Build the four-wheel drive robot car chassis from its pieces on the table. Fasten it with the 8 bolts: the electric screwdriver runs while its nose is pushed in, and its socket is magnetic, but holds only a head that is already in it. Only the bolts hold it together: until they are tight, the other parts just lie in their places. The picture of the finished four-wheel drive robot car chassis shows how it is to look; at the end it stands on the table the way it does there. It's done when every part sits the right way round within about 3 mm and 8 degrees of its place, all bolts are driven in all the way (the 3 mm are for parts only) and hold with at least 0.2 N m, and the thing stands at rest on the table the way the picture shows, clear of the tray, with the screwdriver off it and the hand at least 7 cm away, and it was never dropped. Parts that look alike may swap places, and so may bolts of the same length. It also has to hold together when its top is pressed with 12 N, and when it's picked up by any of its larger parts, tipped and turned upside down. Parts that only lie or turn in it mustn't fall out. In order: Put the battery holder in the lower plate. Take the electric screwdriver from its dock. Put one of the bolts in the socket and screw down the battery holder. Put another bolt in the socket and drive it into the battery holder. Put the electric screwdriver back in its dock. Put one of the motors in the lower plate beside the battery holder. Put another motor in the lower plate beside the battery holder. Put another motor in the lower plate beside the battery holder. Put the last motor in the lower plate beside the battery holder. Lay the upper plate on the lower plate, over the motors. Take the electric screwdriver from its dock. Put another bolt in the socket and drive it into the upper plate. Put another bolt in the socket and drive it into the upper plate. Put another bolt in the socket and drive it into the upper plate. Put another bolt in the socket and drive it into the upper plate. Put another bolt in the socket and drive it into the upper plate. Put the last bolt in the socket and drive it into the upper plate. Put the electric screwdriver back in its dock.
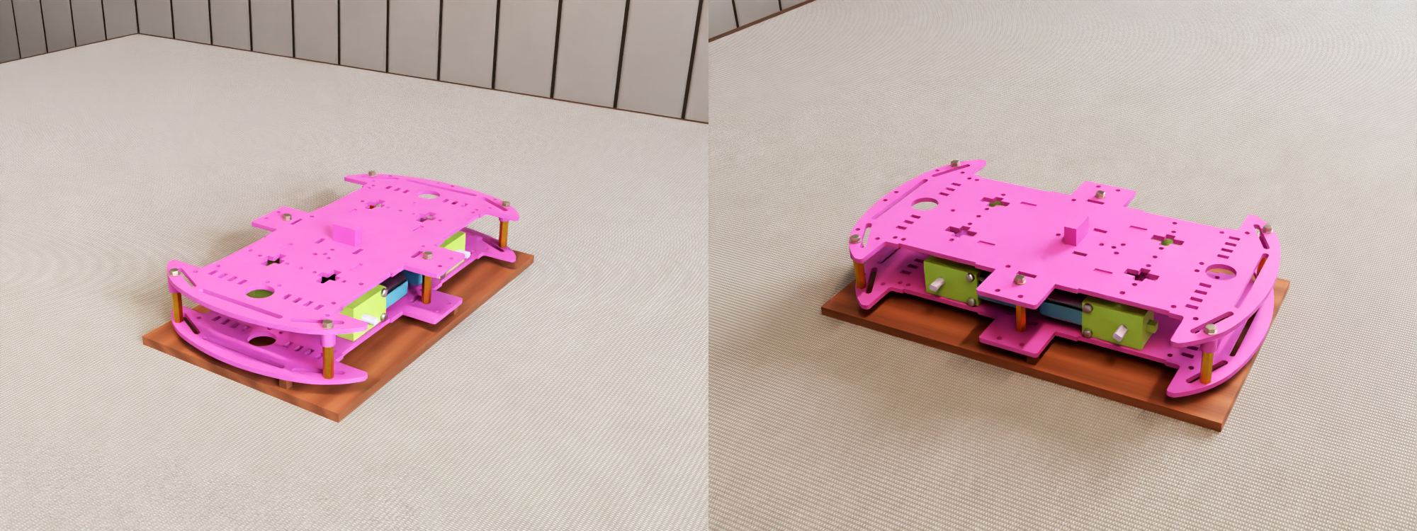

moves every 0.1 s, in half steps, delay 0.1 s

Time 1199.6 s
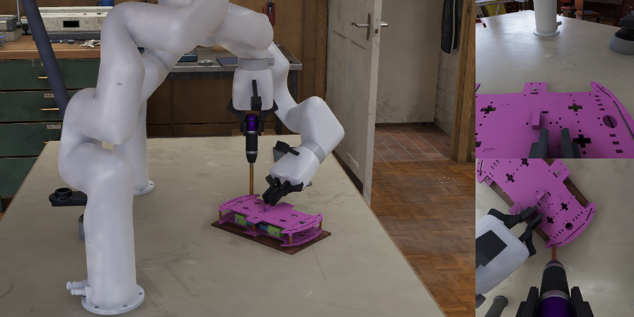C517 R512609690499600503400499492031e460532597 L524650673438546437428500570012e483552730

R499484498
R498468499
R499448502 L498498499
R499442502 L500492500
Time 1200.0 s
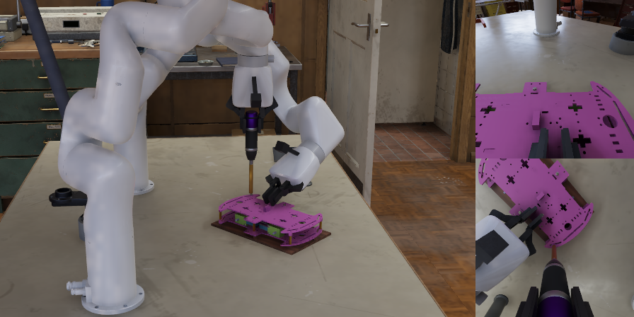C517 R512603690498600502400498492031e459532597 L524650673438546437428499570012e483552730

R499452502 L502484499
R500466500 L502480499
R500484500 L500486500
R502492501
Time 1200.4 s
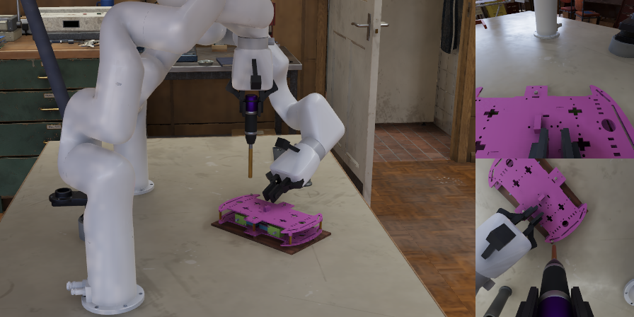C517 R511596690498600502400498492031e459532596 L524646672438546437428499570012e482550730

hold
hold
hold
hold
hold
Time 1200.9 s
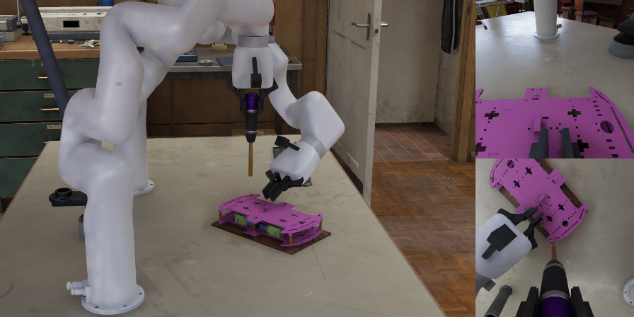C517 R512596690498600502400498492031e459532597 L524646673438546437428499570012e482551730

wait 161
L502498501
L507492506
L512482516500500500503e498498499
L519470536506500502503
L525460554512500503503
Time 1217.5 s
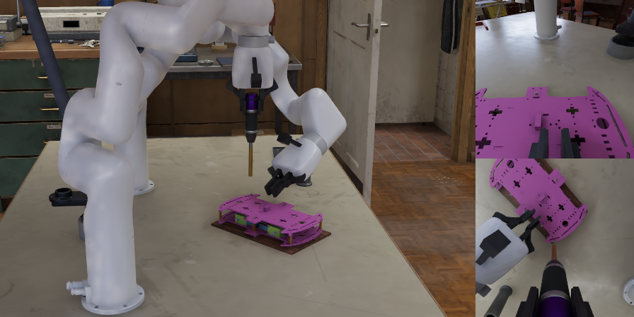C517 R512596690498600502400498492031e459532597 L526642677437547438428498570014e481550731

L522458574520496503497
L513460586530496506500
L510468589533496507500
L510480594536494505500
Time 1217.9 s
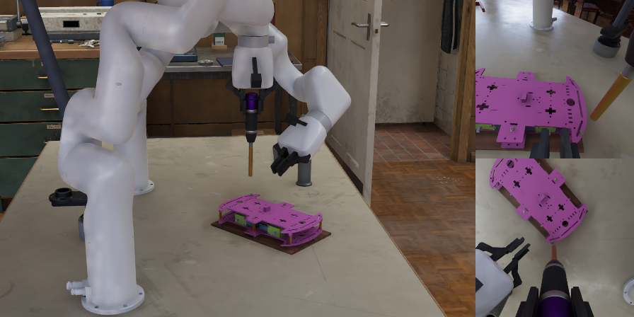C517 R512596690498600502400498492031e459532596 L530634694438556446427482565011e477546734

L510486596538494504500
L509490593536494503500
L508494595536492503500
L508496601539490502500e494496500
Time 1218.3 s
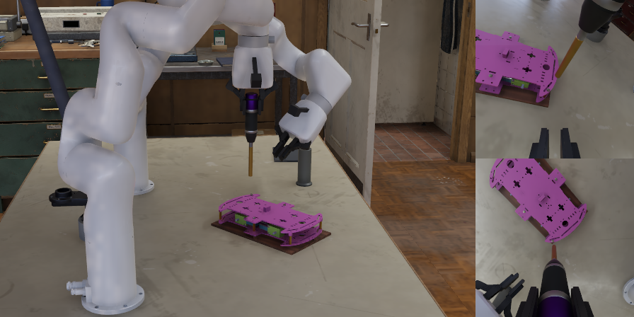C517 R512596690498600502400498492031e459532597 L532632716439568459423463553011e475543736

L508496597537492499500
L508496595535492499500
L509500598537488499500
L512500596538488498500
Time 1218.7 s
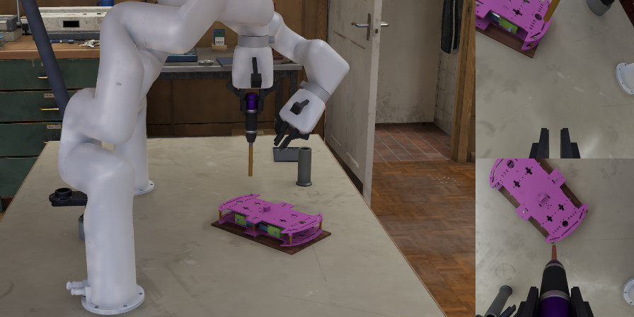C517 R512596690498600502400498492031e459532597 L534631740443578477419450531011e474542737

L512504594536488495500
L511504598536488495500
L511502598535488493500
L512502594536488491500
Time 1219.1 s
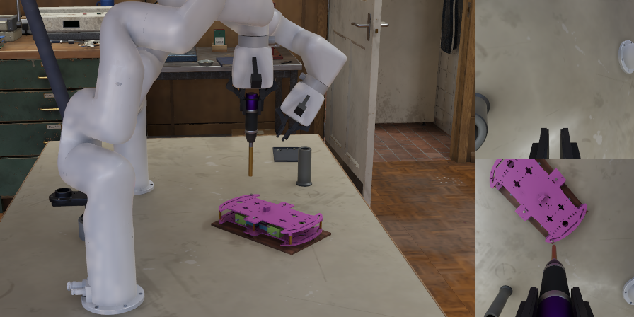C517 R512596690498600502400498492031e459532596 L536631762448585493415449509011e473542738

L512502594534486490500e499498498
L512502596534486488500
L512502594532486488500
L513504590533486486500
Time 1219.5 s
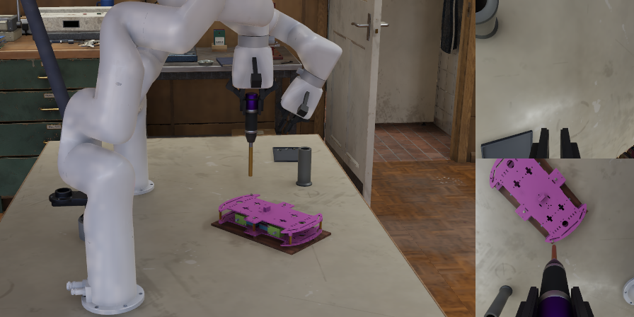C517 R512596690498600502400498492031e459532597 L539631781454589507411455489011e474542739

L512508594533484486500
L514510595531486483500
L511516598532486481500
L510518596530486481500
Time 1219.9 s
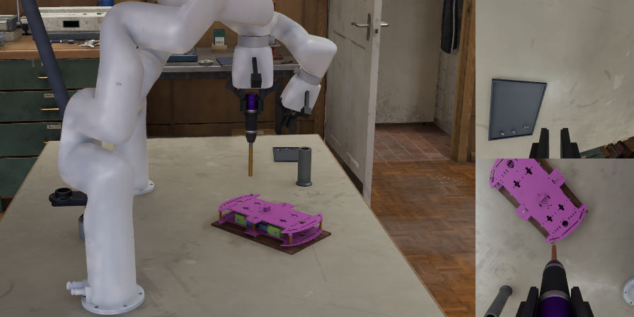C517 R512596690498600502400498492031e459532596 L541633802463590524410471469011e475543741

L508526595528484480500e516514502
L509532591528486480500
L509546583525488482500
L508554572521490483500
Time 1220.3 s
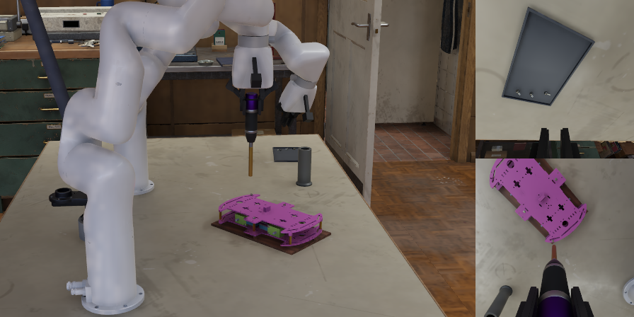C517 R512596690498600502400498492031e459532596 L543640822471588538411490455011e479548742

L503560550514494487500
L503560528508498492500
L501548511503500495500
L499532502
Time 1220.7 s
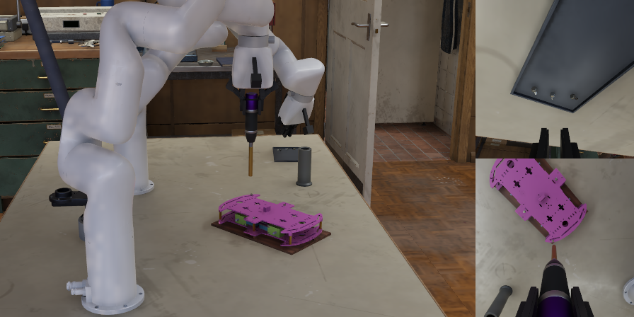C517 R512596690498600502400498492031e459532596 L544652830475587543413499451011e484553745

L502516499501500498500
hold
hold
hold
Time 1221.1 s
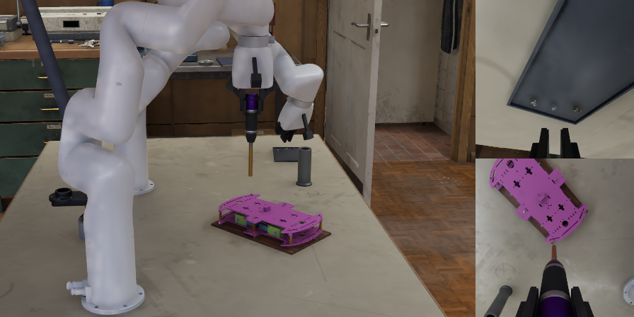C517 R512596690498600502400498492031e459532597 L544654830476587543413500451011e484554745

hold
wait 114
L500506500
L502514501
L500522500
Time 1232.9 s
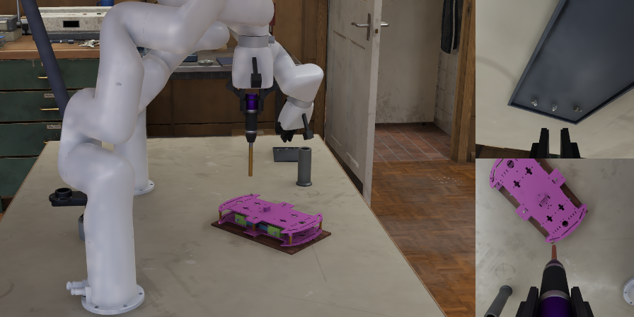C517 R512596690498600502400498492031e459532596 L544655830476587543413500451011e485555745

L502526501
L500524500
L500516500
L500508500
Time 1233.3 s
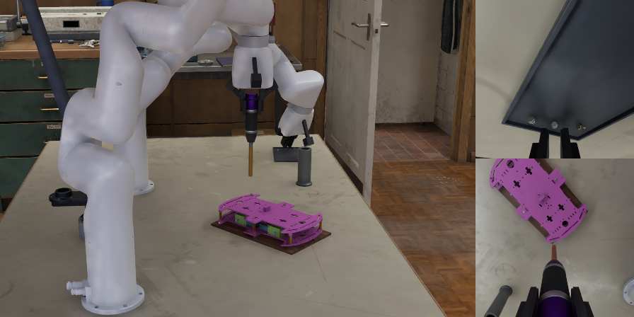C517 R512596690498600502400498492031e459532596 L544660830476587543413500451011e486557745

L498510499
hold
L500504500500500500496
hold
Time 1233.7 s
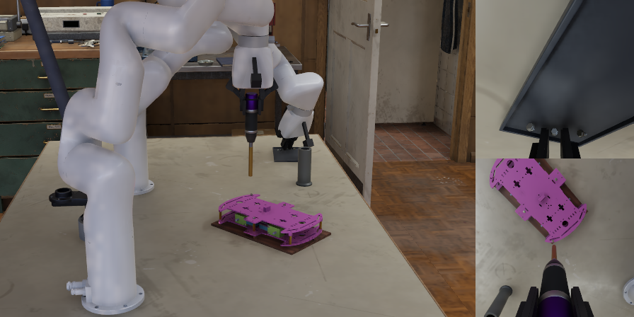C517 R512596690498600502400498492031e459532596 L544661830476587543413500451011e487557745

L500504500500500500495
L500504500
hold
hold
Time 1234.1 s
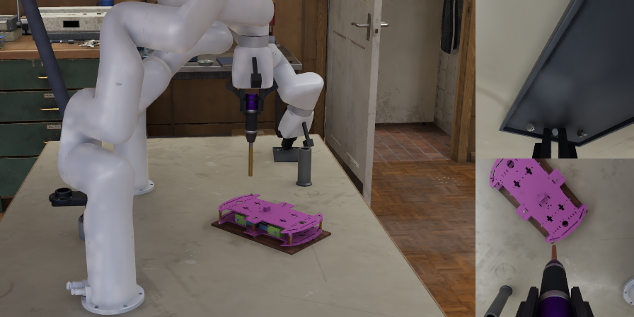C517 R512596690498600502400498492031e459532597 L544661830476587543413500451006e487557745

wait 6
L499504498
L500502494
L501502490
L501502490
L500502492500500500503
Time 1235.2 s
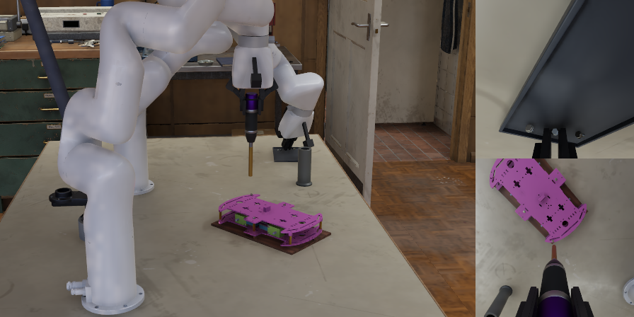C517 R512596690498600502400498492031e459532597 L544661829476587543413500451006e487557745

hold
hold
hold
hold
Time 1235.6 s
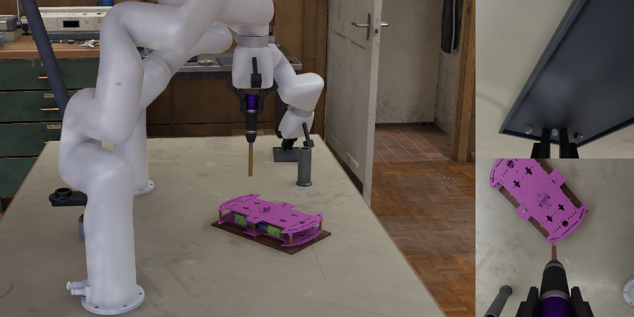C517 R512596690498600502400498492031e459532597 L544661828476587544413500451009e486557744

L501502498
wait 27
L500492500
L500480500496500499500
L500470506487500493500
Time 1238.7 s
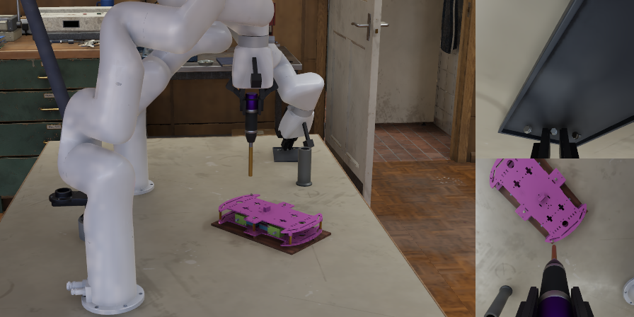C517 R512596690498600502400498492031e459532597 L544659828476587543413500451009e486556745

L497470512475500485500
L493480511474500487500
L497488505482500491500
L500494500489502493500
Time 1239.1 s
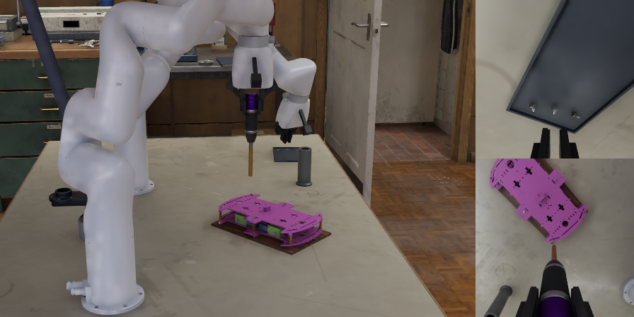C517 R512596690498600502400498492031e459532596 L544655829484595528413499451009e480551751

hold
hold
hold
hold
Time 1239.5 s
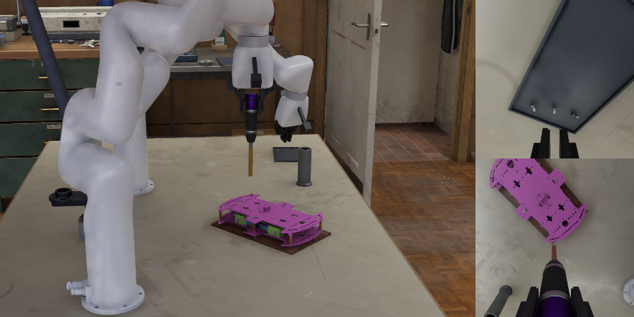C517 R512596690498600502400498492031e459532597 L543654830485595527413500451009e479550752

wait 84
L500504500
L499512502501500502500
L499520502503502503500
L501524502506504502500
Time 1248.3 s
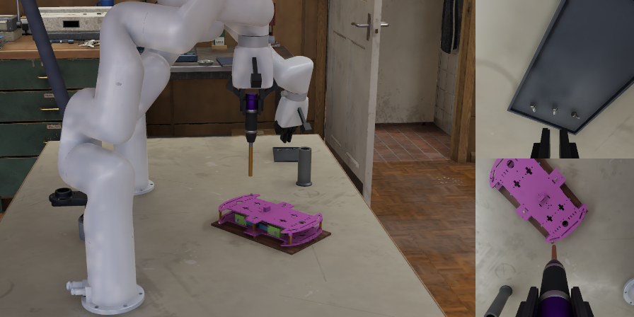C517 R512596690498600502400498492031e459532596 L543657830484595528412500452009e481551752

L501522502
L500520500501502502500
L500512500
L501508498
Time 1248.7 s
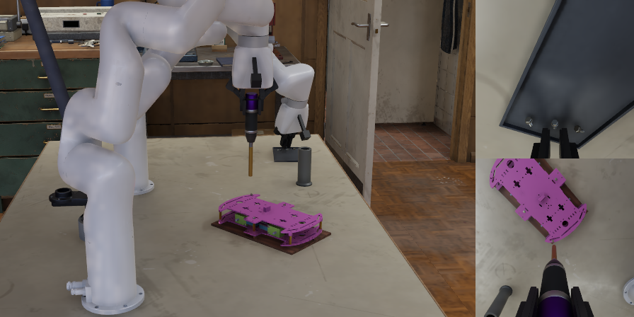C517 R512596690498600502400498492031e459532596 L544661831484594530412500453009e482553752

L498506499
L498504499
L498502499500500500495
hold
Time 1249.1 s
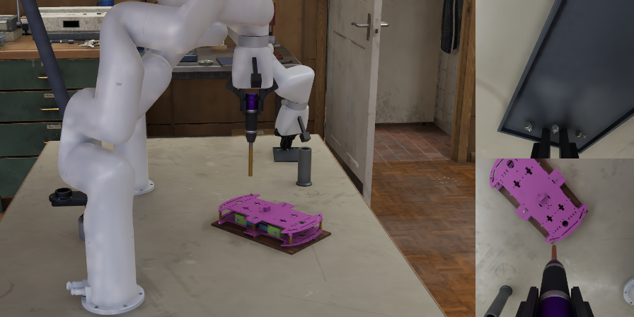C517 R512596690498600502400498492031e459532596 L543661831484594530412500453009e482553752

hold
L500502500500500500494
hold
hold
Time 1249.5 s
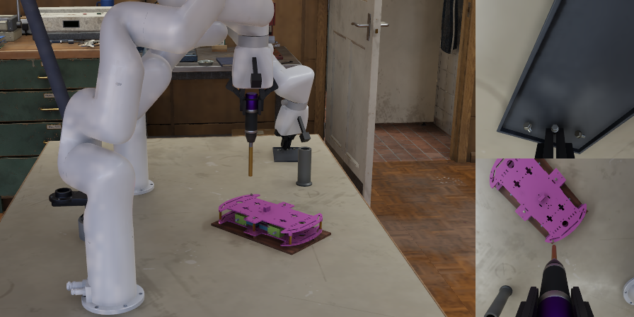C517 R512596690498600502400498492031e459532597 L543661830484594530412500453002e482553752

hold
hold
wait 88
R509496498501494498500 L500490500
R521496497501488498500 L499476498
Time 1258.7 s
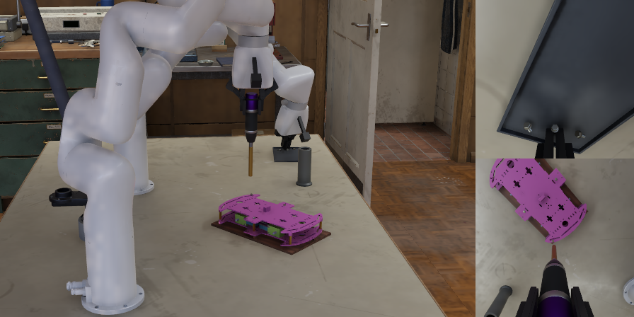C517 R513596690499600502401499489031e459532596 L543660830484594530412500453002e482553752

R542494497500478500500 L486460482494502500500
R557494496500468500500 L467456462487504503500e463456484
R566492495500462500500 L448466447482506504500
R565490496500460500500 L437478434478508505500
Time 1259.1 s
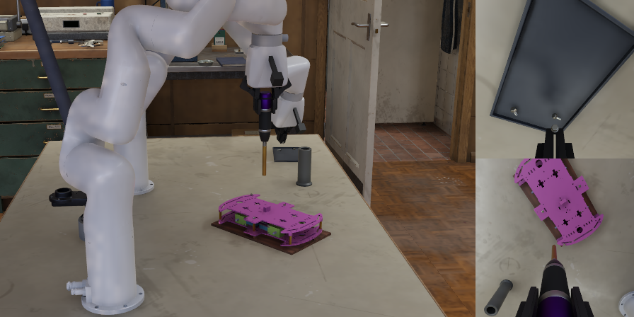C517 R524595689498600502405499468031e465535600 L537653823484596523410495456002e474544749

R561494495500464500500 L430484430474508504500
R550494497501472498500 L433486426474508504500
R532494498501480498500 L432488428474508504500
R521494499500488500500 L430488428474508504500
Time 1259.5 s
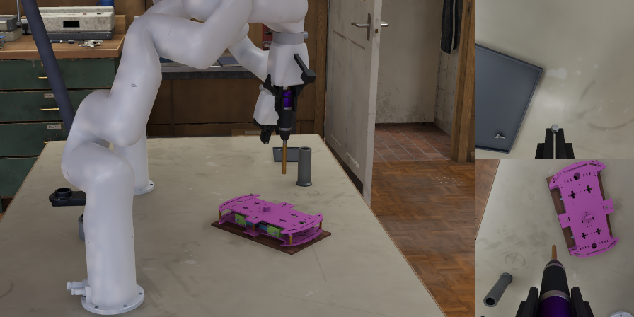C517 R535594688498600501415499447031e471539603 L521650807483598506408486464002e460534747

R510498501500494500500 L428486427475508502500
L434484423473510501500
L444484421471510501500
R500496500 L452486415469510500500
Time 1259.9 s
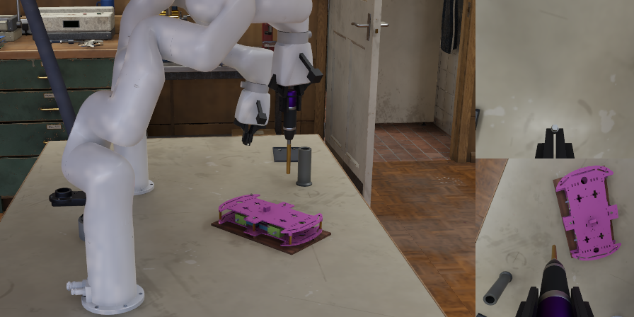C517 R536594688498600501417499445031e472540603 L507646790482598488405480475002e445528746

L471488407467510500500
L491486400466512497500
L514488400466512497500
L532492403466510495500
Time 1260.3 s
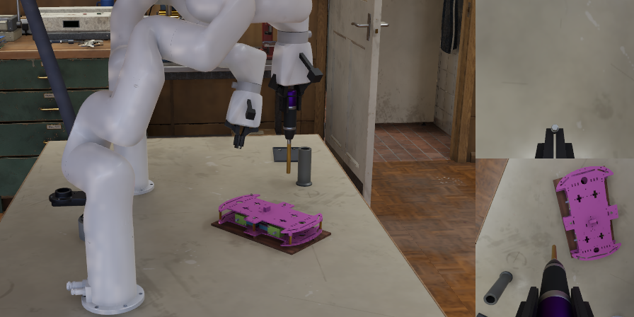C517 R536593688498600501416499445031e472540603 L505643766482591464403477490002e439527744

L538498404466510495500
L538500404469508494500
L534504401469508494500
L535504408471508492500
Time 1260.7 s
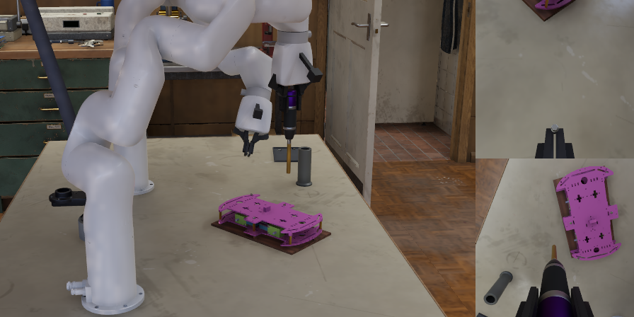C517 R536593688498600501416499445031e472540603 L512643748482583447402479501002e446528743

L537506408471506490500
L538508411473506491500
L542510412473504491500
L546510411473504491500
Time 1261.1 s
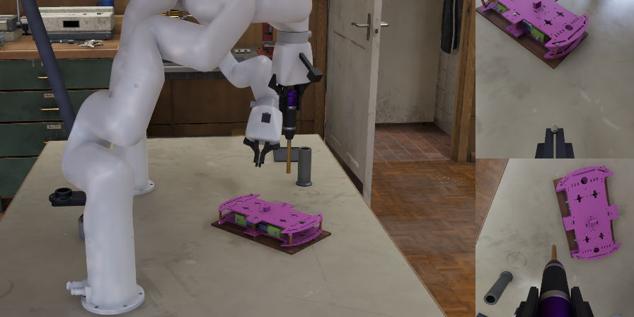C517 R536593688498600501416499445031e472540603 L520645727484571432401487510002e454531742

L553510417475504491500
L560508414474504489500e557530488
L557508416476502490500
L549510422480502491500
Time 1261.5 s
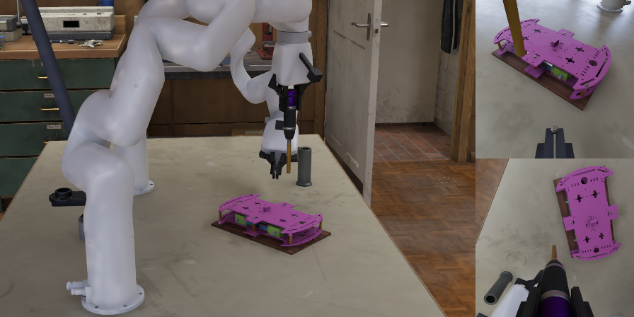C517 R536593688498600501416499445031e472540603 L532647709486559420401496515002e465536740

L534512426485502494500
L517514434492500498500
L508512453497498497500
L500508467
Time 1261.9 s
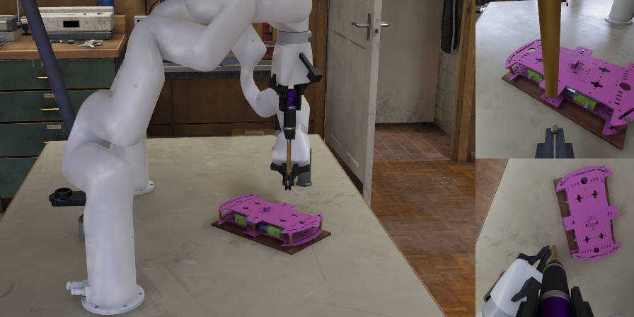C517 R536593688498600501416499445031e472540603 L536649695486553416401500516002e471540737

L499504487
hold
L500500500
hold
hold
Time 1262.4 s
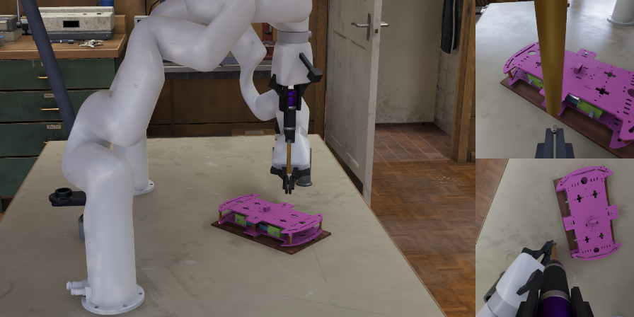C517 R536593688498600501416499445031e472540603 L536650693487553416401500515002e471540737

hold
L500500500
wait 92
R500506500
R499518502
R498528499
